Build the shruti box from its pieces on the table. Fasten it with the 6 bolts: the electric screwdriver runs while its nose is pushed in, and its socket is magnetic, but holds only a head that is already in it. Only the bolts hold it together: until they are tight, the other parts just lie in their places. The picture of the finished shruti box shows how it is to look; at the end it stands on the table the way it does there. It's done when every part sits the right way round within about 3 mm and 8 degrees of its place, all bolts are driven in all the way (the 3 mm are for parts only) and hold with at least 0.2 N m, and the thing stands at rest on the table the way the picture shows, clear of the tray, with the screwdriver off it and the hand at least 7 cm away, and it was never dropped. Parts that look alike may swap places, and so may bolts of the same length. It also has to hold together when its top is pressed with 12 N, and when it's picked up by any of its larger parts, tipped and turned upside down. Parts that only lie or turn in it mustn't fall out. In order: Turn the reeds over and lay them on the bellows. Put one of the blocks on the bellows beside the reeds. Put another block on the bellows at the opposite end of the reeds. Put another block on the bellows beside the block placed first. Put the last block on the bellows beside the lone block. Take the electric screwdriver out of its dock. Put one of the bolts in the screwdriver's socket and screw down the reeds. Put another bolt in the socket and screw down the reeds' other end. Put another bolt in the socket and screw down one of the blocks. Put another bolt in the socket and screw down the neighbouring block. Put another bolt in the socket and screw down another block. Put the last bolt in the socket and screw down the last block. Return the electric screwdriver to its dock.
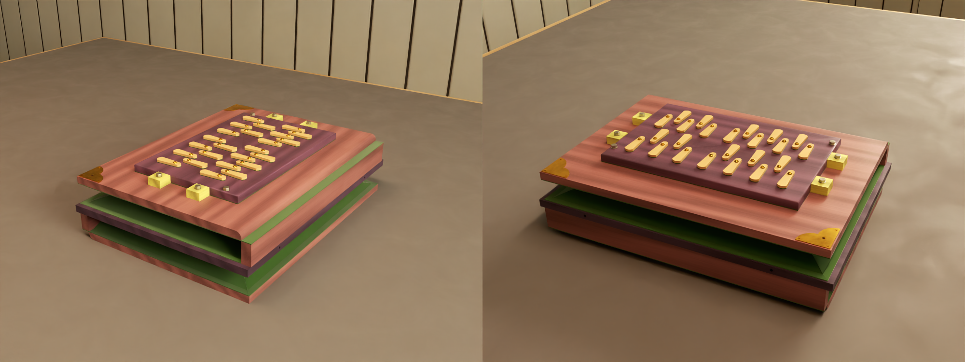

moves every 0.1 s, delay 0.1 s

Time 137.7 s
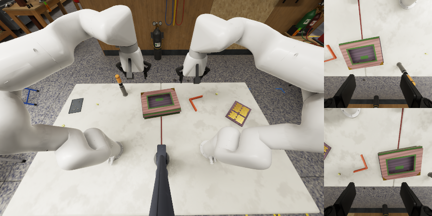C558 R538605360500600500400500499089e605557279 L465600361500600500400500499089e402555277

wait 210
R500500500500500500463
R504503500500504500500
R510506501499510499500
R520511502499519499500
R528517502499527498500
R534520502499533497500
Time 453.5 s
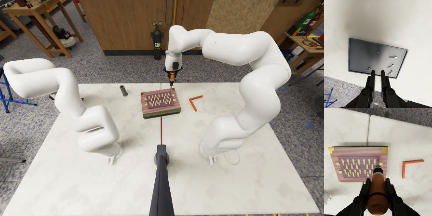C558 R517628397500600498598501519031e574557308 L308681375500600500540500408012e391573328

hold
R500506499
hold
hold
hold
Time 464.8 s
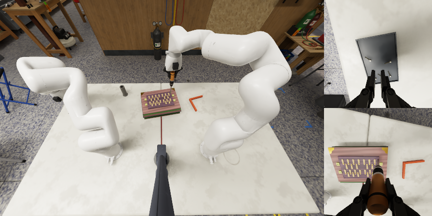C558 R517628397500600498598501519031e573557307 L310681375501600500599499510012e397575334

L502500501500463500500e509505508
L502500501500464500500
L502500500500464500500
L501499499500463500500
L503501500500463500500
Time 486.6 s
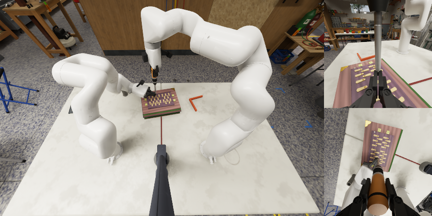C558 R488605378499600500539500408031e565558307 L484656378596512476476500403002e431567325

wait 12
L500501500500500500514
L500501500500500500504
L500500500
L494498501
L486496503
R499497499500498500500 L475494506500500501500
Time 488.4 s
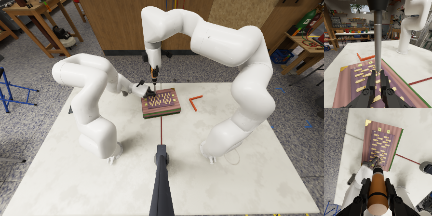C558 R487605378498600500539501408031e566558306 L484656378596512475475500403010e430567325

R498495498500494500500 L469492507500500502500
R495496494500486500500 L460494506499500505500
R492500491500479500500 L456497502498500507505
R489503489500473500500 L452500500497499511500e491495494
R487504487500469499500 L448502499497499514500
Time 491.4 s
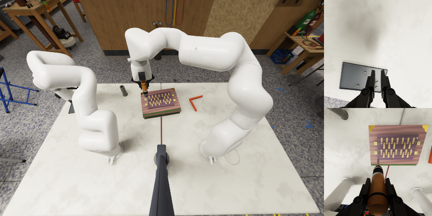C558 R472617362500600498598501518031e563558307 L324676374515599496545490411012e407575336

L467509500502495510500
L481507502502497506500
L491506500e499506505
L497504500
L501504501500500501500
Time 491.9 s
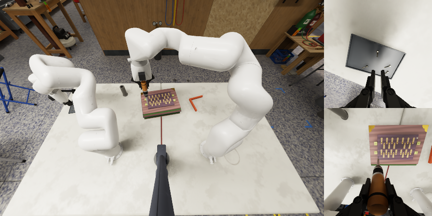C558 R472617362500600498598501518031e563558307 L309680373501600500553499415012e402580340

L501503500
hold
hold
hold
hold
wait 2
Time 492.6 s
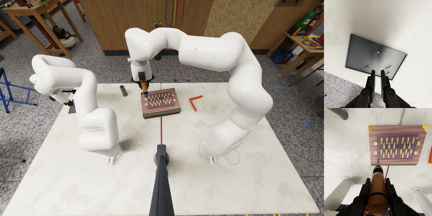C558 R472617362500600498598501518031e563558307 L309681374500600500553500415012e403581340

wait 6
R500501500
R500503500
R500504500
R501504501
R501505500
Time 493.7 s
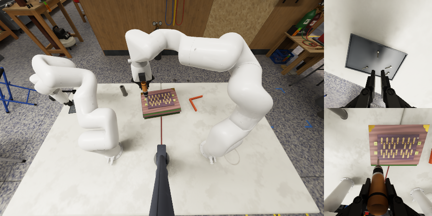C558 R472619362500600498598501518031e563558307 L309681373500600500553500415012e403581340

R500504500
R500503500
R500504500
R500505500
R500504500
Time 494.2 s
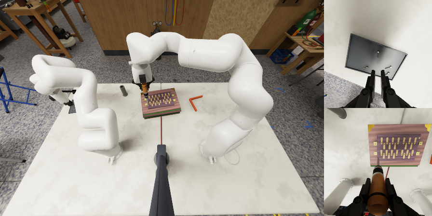C558 R472622362500600498598501518031e563558307 L309681373500600500553500415012e403581340

R500503499
R500502500
R500501500
R500501500
R500501500
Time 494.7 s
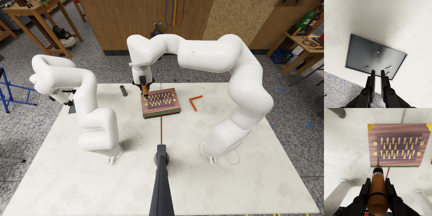C558 R472623362500600498598501518031e563558307 L309681373500600500553500415012e403581340

R500502500
R500502500
R500501500
R500501500
R500502500
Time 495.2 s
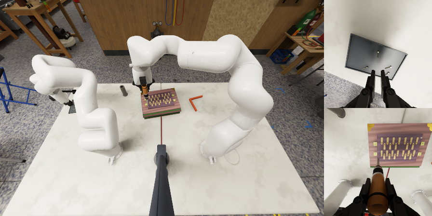C558 R472624362500600498598501518031e563558307 L309681373500600500553500415012e403581340

R500502500
R500501500
R500501500
R500501500
R500502500
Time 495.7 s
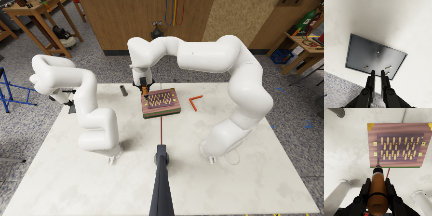C558 R472626362500600498598501518031e563558307 L309681373500600500553500415012e403581340

hold
R500499500
hold
hold
hold
hold
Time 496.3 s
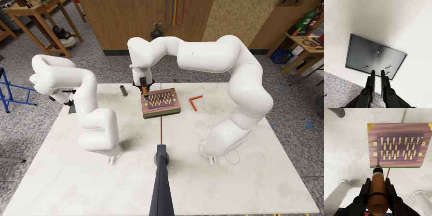C558 R472626362500600498598501518031e563558307 L309681373500600500553500415012e403581340

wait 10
R500501500
R500504499
R500506499
R501507499
R501506500
R501506500
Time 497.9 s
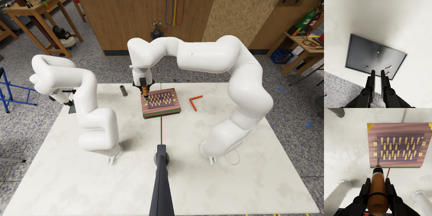C558 R472626362500600498598500518031e563558307 L309681373500600500553500415012e403581340

R501507500
hold
R501506499
R501507499
hold
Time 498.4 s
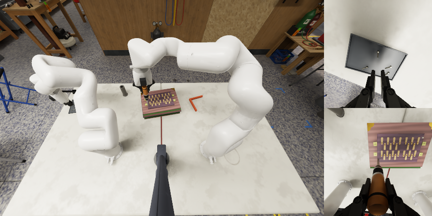C558 R472627362500600498598501518031e563558307 L309681374500600500553500415012e403581340

hold
hold
R501507499
hold
hold
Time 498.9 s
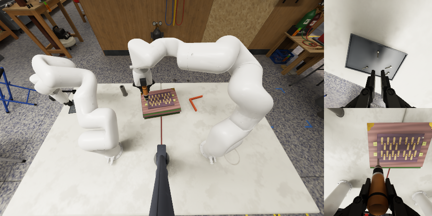C558 R472627362500600498598500518031e563558307 L309681374500600500553500415012e403581340

hold
hold
hold
hold
hold
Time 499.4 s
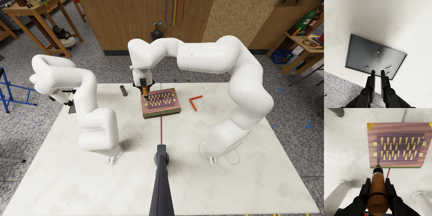C558 R472627362500600498598500518031e563558307 L309681374500600500553500415012e403581340

R501507500
hold
R501507500500500500500
hold
R502506500
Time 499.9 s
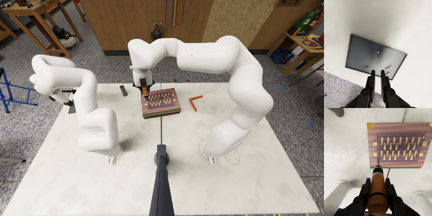C558 R472627362500600498598500518031e563558307 L309681374500600500553500415012e403581340

hold
R502507500
hold
hold
hold
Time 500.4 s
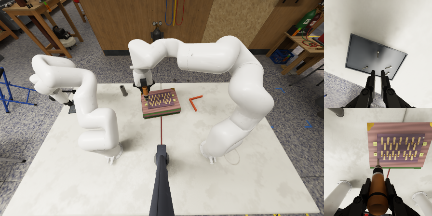C558 R472627362499600498598501519031e563558307 L309681374500600500553500415012e403581340

hold
R502507500
hold
R502507500
hold
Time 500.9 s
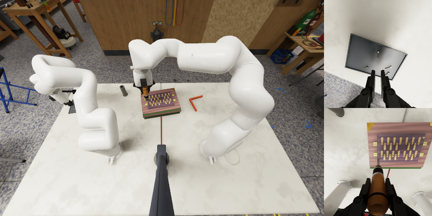C558 R473628362499600498598501519031e563558306 L309681374500600500553500415012e403581340

hold
R501507500
hold
R502508500
hold
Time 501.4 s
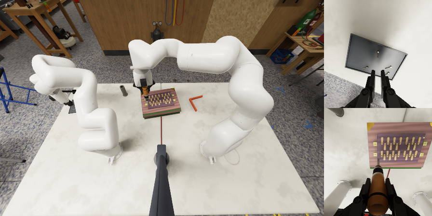C558 R472628362500600498598501519031e563558307 L309681374500600500553500415012e403581340

hold
hold
hold
hold
hold
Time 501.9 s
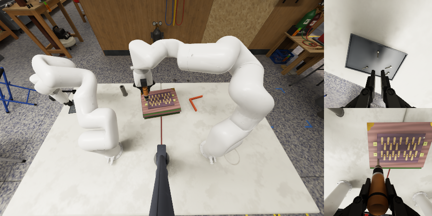C558 R473628362499600498598501519031e563558306 L309681374500600500553500415012e403581340

R501507500
hold
R502508500
hold
hold
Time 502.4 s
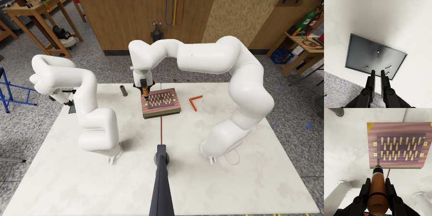C558 R473628362499600498598501519031e563558306 L309681374500600500553500415012e403581340

hold
hold
hold
Re497500496
hold
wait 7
